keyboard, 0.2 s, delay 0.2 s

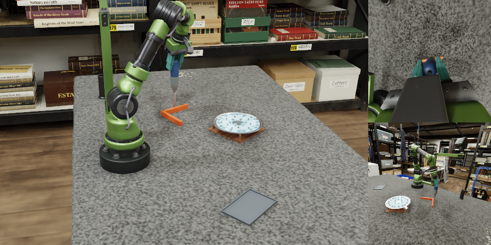R -37 576 1758, -20 94 27, 80 0 61, 34. Camera 1534, 0 43 90, 100 -1 0

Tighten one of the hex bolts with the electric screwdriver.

> d1 s1 k3 l3 x34
